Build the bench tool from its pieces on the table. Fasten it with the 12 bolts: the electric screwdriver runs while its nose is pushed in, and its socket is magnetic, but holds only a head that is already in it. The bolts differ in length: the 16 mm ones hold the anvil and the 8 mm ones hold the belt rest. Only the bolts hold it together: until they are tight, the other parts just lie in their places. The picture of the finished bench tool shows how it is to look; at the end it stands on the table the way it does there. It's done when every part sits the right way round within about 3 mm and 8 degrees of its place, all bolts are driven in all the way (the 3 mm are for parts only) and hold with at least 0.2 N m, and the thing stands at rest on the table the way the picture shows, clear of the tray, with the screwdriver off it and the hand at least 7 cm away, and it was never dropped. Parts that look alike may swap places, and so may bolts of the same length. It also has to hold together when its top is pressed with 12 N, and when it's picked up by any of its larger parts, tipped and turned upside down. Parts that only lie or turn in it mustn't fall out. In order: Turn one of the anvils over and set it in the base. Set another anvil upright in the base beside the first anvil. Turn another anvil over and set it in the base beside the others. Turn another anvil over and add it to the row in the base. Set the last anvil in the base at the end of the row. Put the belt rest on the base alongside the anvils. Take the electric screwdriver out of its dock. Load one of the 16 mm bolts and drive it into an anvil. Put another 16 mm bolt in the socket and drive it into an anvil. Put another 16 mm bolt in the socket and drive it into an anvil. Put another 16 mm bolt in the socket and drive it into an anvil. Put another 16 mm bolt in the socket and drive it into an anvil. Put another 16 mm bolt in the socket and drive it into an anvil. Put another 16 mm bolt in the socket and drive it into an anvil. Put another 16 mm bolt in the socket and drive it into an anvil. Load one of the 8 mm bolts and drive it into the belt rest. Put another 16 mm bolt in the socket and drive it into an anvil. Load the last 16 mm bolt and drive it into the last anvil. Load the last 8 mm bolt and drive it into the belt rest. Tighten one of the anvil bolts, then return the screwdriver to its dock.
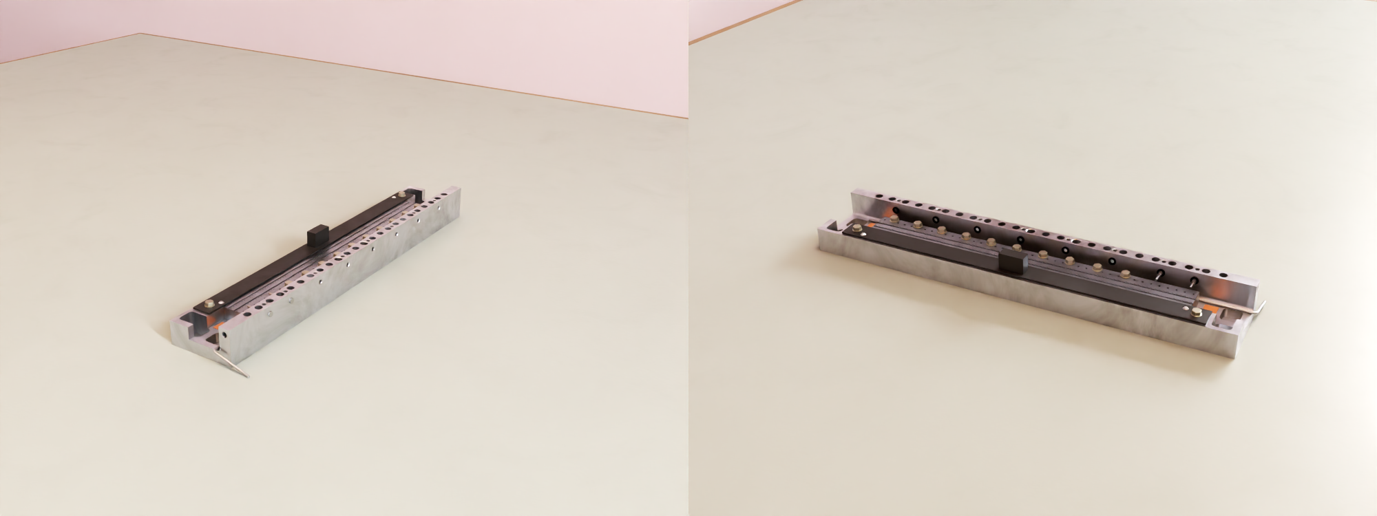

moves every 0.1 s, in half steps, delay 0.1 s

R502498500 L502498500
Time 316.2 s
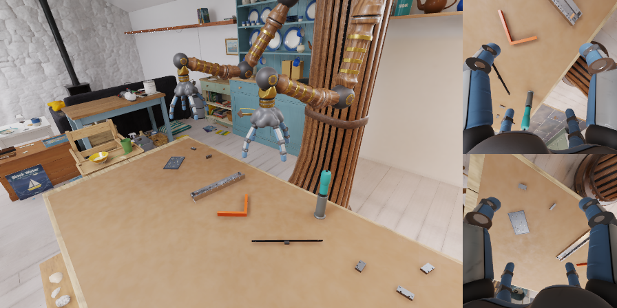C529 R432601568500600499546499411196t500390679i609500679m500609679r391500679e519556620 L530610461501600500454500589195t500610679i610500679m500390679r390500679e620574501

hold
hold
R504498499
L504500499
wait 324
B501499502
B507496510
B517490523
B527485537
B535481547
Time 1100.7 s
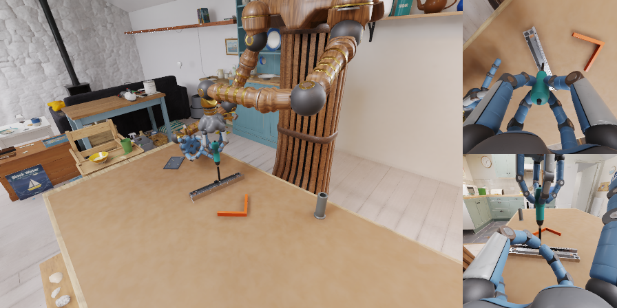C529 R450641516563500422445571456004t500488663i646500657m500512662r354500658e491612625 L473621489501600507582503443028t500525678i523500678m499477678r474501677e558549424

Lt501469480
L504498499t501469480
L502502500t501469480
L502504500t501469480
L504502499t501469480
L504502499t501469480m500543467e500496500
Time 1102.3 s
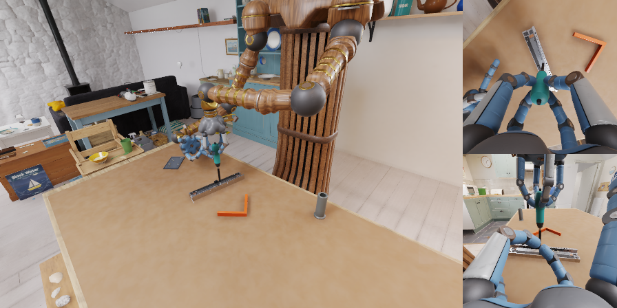C529 R450641516563500422445571456004t500488663i646500657m500512662r354500658e491611625 L473623489501600507582503443028t500525678i523500678m499476678r474501677e558550425

Lt502469480
Lt502469480
Lt502469480
Lt502469480
Lt502469480
Lt502469480
Lt502469480
Lt502469480
Lt502469480
Lt502469480
Lt502469480
Lt502469480
Lt502469480
Lt502469480
Lt502469480
Lt502469480
Lt502469480
Lt502469480
Lt502469480
Lt502469480i461500473
Lt502469480
Lt502469480
Lt502469480
Lt502469480
Lt502469480
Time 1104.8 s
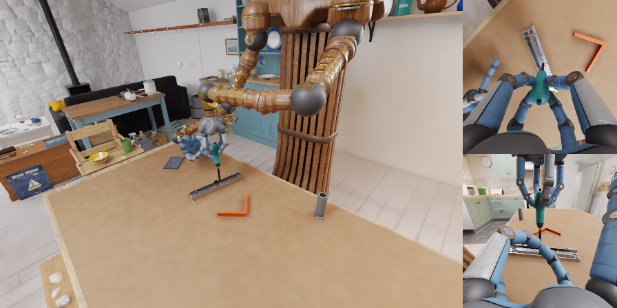C529 R450641516563500422445571456004t500488663i646500657m500512662r354500658e490611625 L473623489501600507582503443028t500525678i523500678m499477678r474501677e558550425

Lt502469480
Lt502469480
Lt502469480
Lt502469480
Lt502469480
Lt502469480
Lt502469480
Lt502469480
L504498499t502469480
L504496499t502469480
L504494499t502469480
L502492500t502469480
Lt502469480
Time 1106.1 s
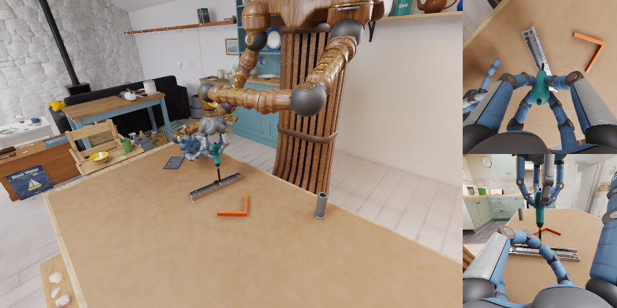C529 R450641516563500422445571456004t500488663i646500657m500512662r354500658e491611625 L473623488501600507582503443028t500525678i523500679m499477678r474501677e558550425

Lt502469480
L502496502t502469480
L502498502t502469480
L502500500t502469480
L502502498t502469480
L502502500t502469480
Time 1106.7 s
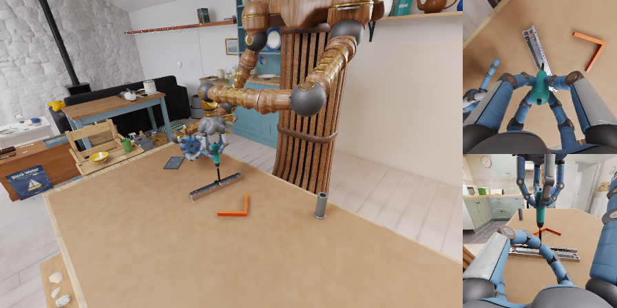C529 R450641516563500422445571456004t500488663i646500657m500512662r354500658e491611625 L472623488501600507582503443028t500525678i523500679m499477678r474501677e558550425

Lt502469480
Lt502469480
L502502500t502469480
Lt502469480
Lt502469480
Lt502469480
Lt502469480
Lt502469480
Lt502469480
Lt502469480
Lt502469480
Lt502469480
Lt502469480
Lt502469480
Lt502469480
Lt502469480
Lt502469480
Lt502469480
Lt502469480
Lt502469480
Lt502469480
Lt502469480
Lt502469480
Lt502469480
Lt502469480
Lt502469480
Lt502469480
Lt502469480
Lt502469480m499544467
Lt502469480
Lt502469480
Lt502469480
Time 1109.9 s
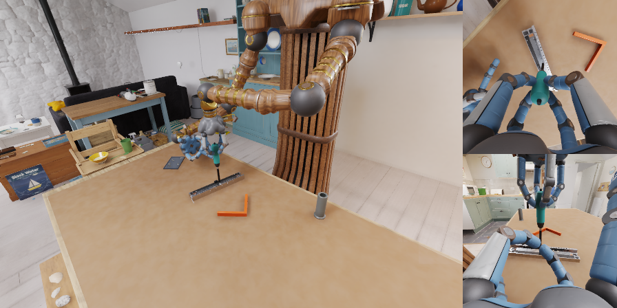C529 R450641516563500422445571456004t500488663i646500657m500512662r354500658e490611625 L472624488501600507582503443028t500525678i523500678m499477678r474501677e558550425

Lt502469480
Lt502469480
Lt502469480
L504500501t502469480
L504498501t502469480
L504496499t502469480
L502494500t502469480
L502492502t502469480
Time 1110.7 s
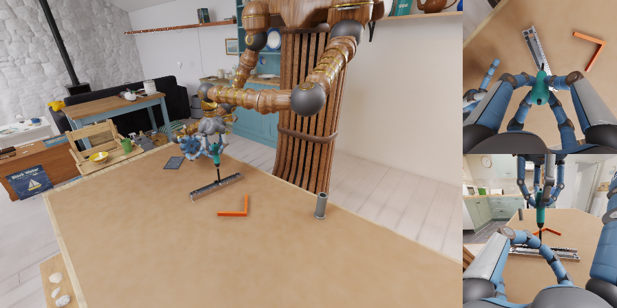C529 R450641516563500422445571456004t500488663i646500657m500512662r354500658e491611625 L472623488501600507582503443028t500525678i523500678m499477678r474501677e558550425

Lt502469480r543498469
L506494501t502469480
L506498501t502469480
Lt502469480
L502500500t502469480
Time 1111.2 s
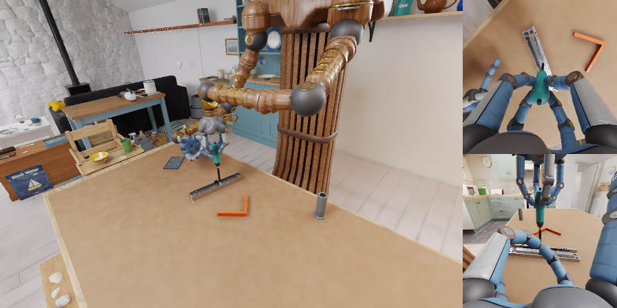C529 R450641516563500422445571456004t500488663i646500657m500512662r354500658e491611625 L473623489501600507582503443028t500525678i523500678m499477678r474501677e558550425

L502500500t502469480m500544467
L504502499t502469480
L504502501t502469480
Lt502469480
Lt502469480
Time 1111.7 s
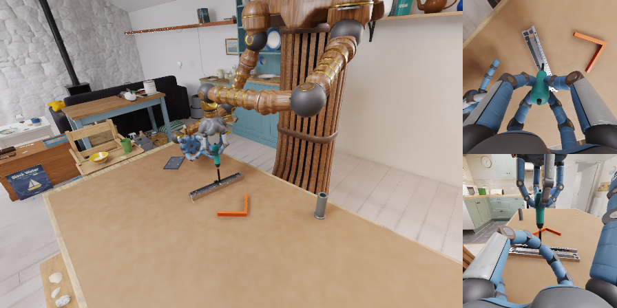C529 R450641516563500422445571456004t500488663i646500657m500512662r354500658e491611625 L473624489501600507582503443028t500525678i523500679m499477678r474501677e558550425

L502496500t502469480
Lt502469480
Lt502469480
Rm500500501 Lt502469480
Rt500492507i497500503m500508507r503500503 Lt502469480
Rt500466518i487500510m500534518r513500510 Lt502469480
Rt500443520i474500517m500566520r526500517 Lt502469480
Rt500423510i469500518m500576511r531500518 Lt502469480
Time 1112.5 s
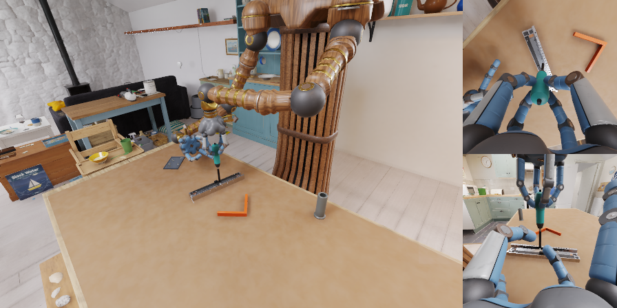C529 R450641516563500422445571456046t500466677i638500664m500531676r362500664e491611625 L472624489501600507582503443028t500525678i523500678m499477678r474501677e558550425

Rt500437499i476500512m500565499r523500512 Lt502469480
Rt500461494m500539494 Lt502469480
Ri495500502 Lt502469480
Rr502500500 Lt502469480
Rt500498499 Lt502469480
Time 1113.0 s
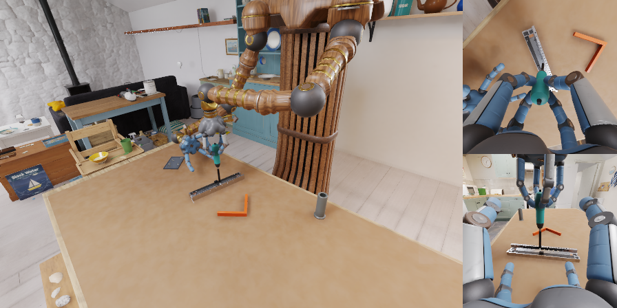C529 R450641516563500422445571456196t500391679i610500679m500609680r389500679e491611625 L472624489501600507582503443028t500525678i523500679m499477678r474501677e558550425

Rt500499500 Lt502469480
Lt502469480
Rt500501500 Lt502469480
Lt502469480m500544466
Lt502469480
Lt502469480
Rt500504500i496500500m500496500r504500500 Lt502469480
R506498499t500505500i495500500m500495500r505500500 Lt502469480
R507498494t500508500i492500499m500492499r508500500 Lt502469480
R508498490t500504500i496500499m500497499r505500500 Lt502469480
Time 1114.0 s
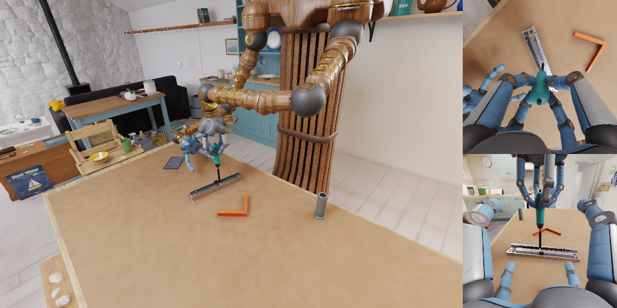C529 R450641516563500422445571456191t500395679i605500679m500605679r395500679e491611625 L472624489501600507582503443028t500525678i523500679m499477678r474501677e558550425

R512498487t500506500i494500500m500494500r507500500 Lt502469480i461501472
R516498486t500508500i495500500m500495500 Lt502469480
R517498484t500509500i491500500m500491500r507500500 Lt502469480
R519498484t500508500i488500500m500488500r511500500 Lt502469480
R519498484t500506500i488500500m500488500r512500500e499504496 Lt502469480i461500472
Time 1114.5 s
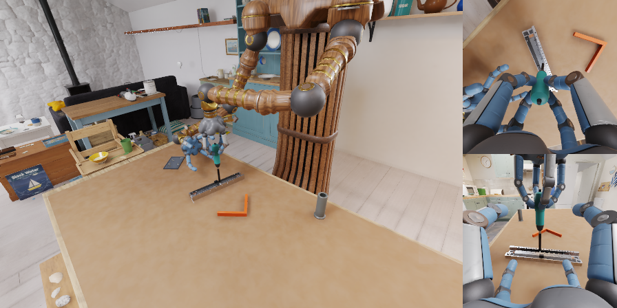C529 R453641512563500422445571456168t500407679i594500679m500594679r405500679e492612624 L473624489501600507582503443028t500525678i523500678m499477678r474501677e558550425

R517498484t500505500i488500500m500488500r512500500 Lt502469480
R515498485t500505500i488500500m500488500r512500500 Lt502469480
R517500484t500506500i489500500m500489500r511500500 Lt502469480
R517500482t500508500i493500500m500489500r512500500 Lt502469480
R517498482t500509500i495500500m500490500r510500500 Lt502469480
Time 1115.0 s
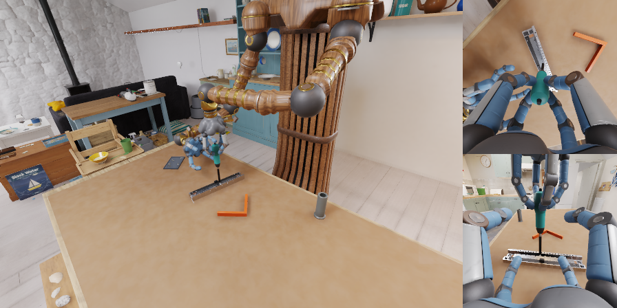C529 R457641508563500422445571456140t500417679i576500679m500576679r424500679e494614622 L472624489501600507582503443028t500525678i523500678m499477678r474501677e558551425

R515496485t500509500i492500500 Lt502469480
R515496485t500509500i488500500m500491500r505500500 Lt502469480
R515496485t500509500i488500500m500492500r508500500 Lt502469480r542498469
R517498484t500511500i488500500m500489500r512500500 Lt502469480
R517498484t500512500i488500500m500488500r512500500 Lt502469480
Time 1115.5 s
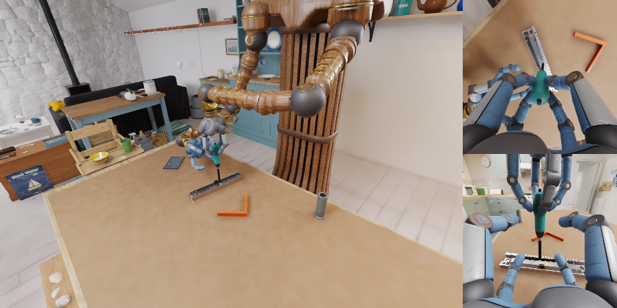C529 R461641503563500422445571456112t500431679i563500679m500563679r436500679e496615620 L472624489501600507582503443028t500525678i523500678m499477678r474501677e558551425

R517498484t500512500i488500500m500488500r512500500e497500495 Lt502469480
R517498482t500512500i488500500m500488500r512500500 Lt502469480
R519498482t500512500i495500500m500495500r505500500 Lt502469480
R520498477t500511500i495500500m500495500r505500500 Lt502469480
R523498473t500505500i496500500m500496500r505500500 Lt502469480
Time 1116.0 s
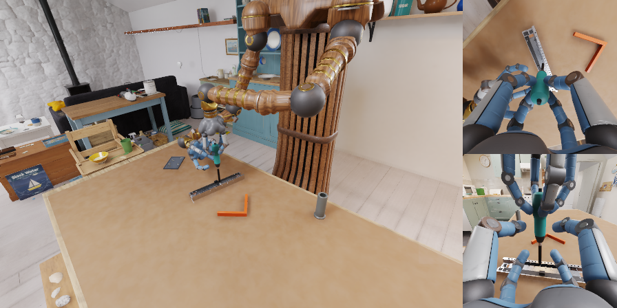C529 R465641498563500422445571455078t500451679i548500679m500548679r451500679e498616619 L472624489501600507582503443028t500525678i523500678m499477678r474501677e558551425

R526498470i498500499m500497499r503500499 Lt502469480
R530498469t500501499i497500499m500497499r503500499 Lt502469480
R527498472i498500500 Lt502469480
R520498479t500501500e496502493 Lt502469480
R516498486m500499500r501500500 Lt502469480
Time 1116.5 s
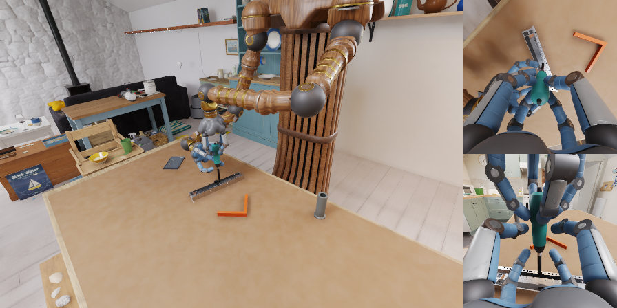C529 R471641490563500422445571455069t500455678i544500678m500544678r456500678e501618615 L473624489501600507582503443028t500525678i523500678m499477678r474501677e558551425

Lt502469480
Lt502469480
Rt500501500m500499500r501500500 Lt502469480
Ri501500500m500501501r499500501 Lt502469480
Rr500500501 Lt502469480
Rt500502500i498500500m500499500r501500500 Lt502469480
Rt500504500i496500500m500495500r505500500 Lt502469480
Rt500504500i496500500r505500500 Lt502469480
Rt500504500i496500500m500495500r505500500 Lt502469480
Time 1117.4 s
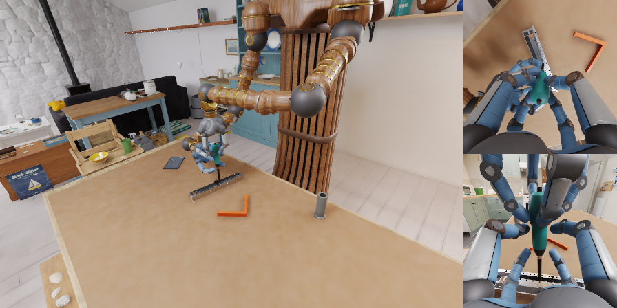C529 R472641489563500422445571456066t500457679i543500679m500543679r457500679e501618615 L472624489501600507582503443028t500525678i523500678m499477678r474501677e558551425

Rt500504500i496500500m500495500r505500500 Lt502469480
Rt500504500i496500500m500495500r505500500 Lt502469480
Rt500504500i496500500m500495500r505500500 Lt502469480
Rt500504500i496500500m500495500r505500500 Lt502469480
Rt500504500i496500500m500495500r505500500 Lt502469480
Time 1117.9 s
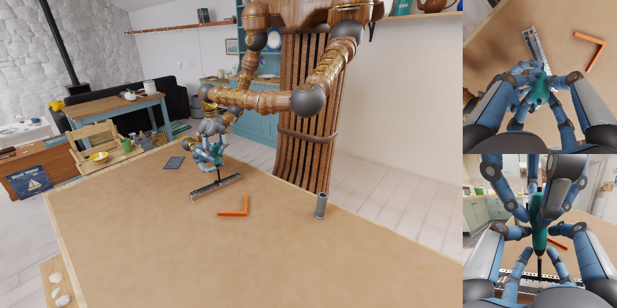C529 R472641489563500422445571456051t500465679i536500679m500535679r465500679e501618615 L472624489501600507582503443028t500525678i523500678m499477678r474501677e558551425

Rt500499500i496500500m500495500r505500500 Lt502469480
Rt500499500i495500500m500495500r505500500 Lt502469480
Ri501500500m500495500r505500500 Lt502469480m499544466
Ri501500500m500498500r501500500 Lt502469480
Rt500511495i484500492m500484492r516501492 Lt502469480
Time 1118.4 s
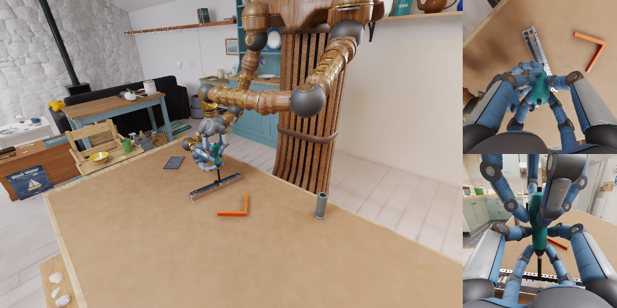C529 R472641489563500422445571456044t500465679i533500679m500528679r471499680e501618615 L473624489501600507582503443028t500525678i523500678m499477678r474501677e558551425

Rt500523488i466500481m500468480r532501480 Lt502469480
Rt500531482i455500470m499457468r544501468 Lt502469480
R502498502i459499473 L504498499t502469480r542499469
Ri461497474m498460471r541502471 Lt502469480
Rr541503471 Lt502469480i461499472
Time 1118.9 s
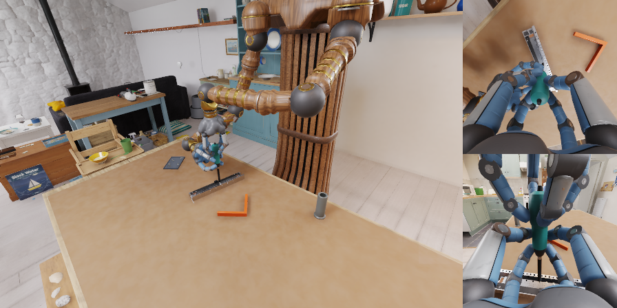C529 R472641488563500422445571455035t500470677i527503676m502525677r475498677e501618615 L472624489501600507582503442028t500525678i523500678m500476678r474501677e558551425

Ri462495475m497460472 Lt502469480
Lt502469480
R501500504 L504500499t502469480
R501502504m496460472r541504471 Lt502469480
R500504502 L504502499t502469480
R500506502i462494475 Lt502469480
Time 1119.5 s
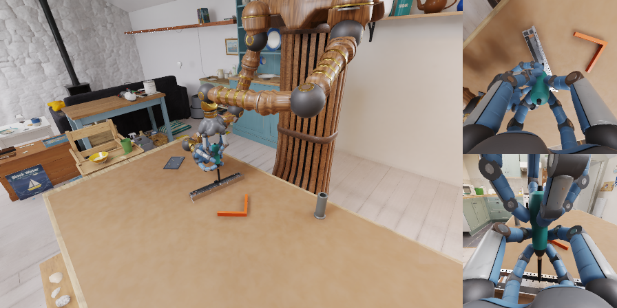C529 R472641488563500423445571455035t500470677i527503677m502525677r475498677e501618615 L472624489501600507582503442028t500525678i523500678m500476678r474500677e558551425

R501506504r541505471 L504500499t502469480
R501506504m495461472 L504500499t502469480
R501506504i462494474 L502500500t502469480
R498506502 L502500500t502469480
R500506502i462493474r540506471 L504502499t502469480
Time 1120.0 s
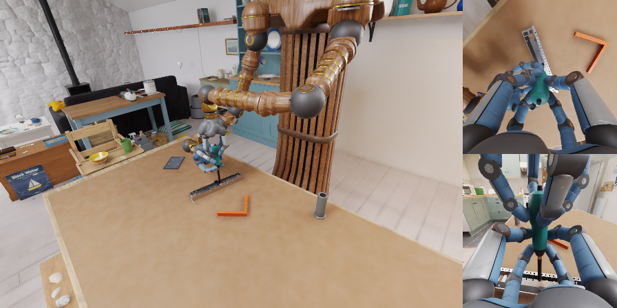C529 R472643488563500423445571455035t500470677i527502677m502524677r475498677e501618614 L472626489501600507582503442028t500525678i523500679m500476678r474500677e558552426

R501506504m494461472 L504506499t502469480
L503506497t502469480
R500504502 Lt502469480
R500504502 Lt502469480
R501506504i462492474m493461472r541507470 Lt502469480
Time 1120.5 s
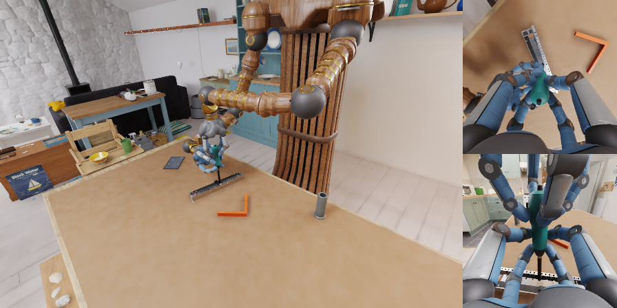C529 R473644488563500423445571455035t500470677i527502677m502524677r475498677e501618614 L473627489501600507582503442028t500524678i523500678m500476678r474500677e558552426

R499506504 Lt502469480m498544466r542500470
L502502500t503469480
Rr541508470 Lt503469480
R501506504m492461472 L504502499t503469480
Ri462491474 Lt503469480
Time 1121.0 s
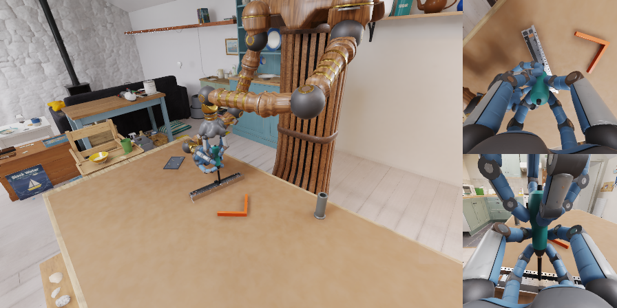C529 R472644488563500423445571455035t500470677i527502677m502524677r475498677e500618613 L472627489501600507582503442028t500524678i523500678m500476678r474501677e558552426

Rr541509470 Lt503469480
L502504498t503469480
R499506504 Lt503469480
Ri462491475 Lt503469480
Rm491461473 L504502499t503469480
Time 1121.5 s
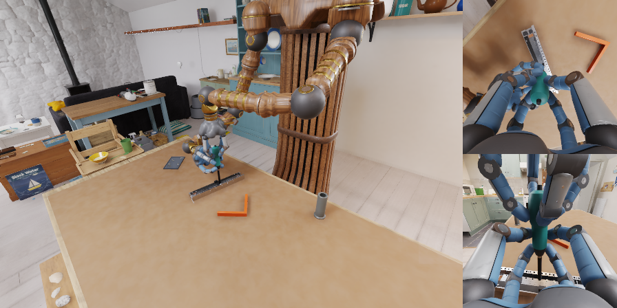C529 R473644488563499423445571455035t500470677i528501677m502524677r475498677e500618613 L472627489501600507582503442028t500524678i523500678m500476678r475501677e558553426

Ri462490475r541510470 Lt503469480
Lt503469480
Rm490462472 L502502498t503469480
Rt500529483r541510469 Lt503469480i461499472
R499506504 L504504499t503469480
